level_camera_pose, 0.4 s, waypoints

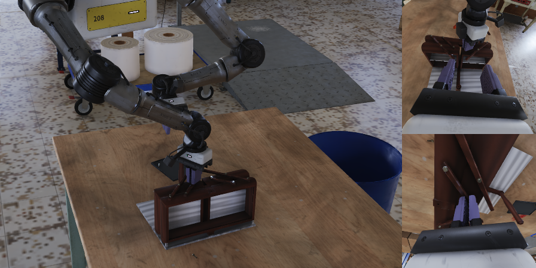R 1 993 1613, -1 100 0, -81 0 59, 6. L -54 901 1769, 31 36 -88, -94 0 -34, 54. Base. Camera 1174, 1 46 89, 100 -2 0
R500748653499600500419500559006 L487725692531536412406500466054 B500500500

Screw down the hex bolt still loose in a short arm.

R501749654500600500503500600000 L487725692532536412406500466054
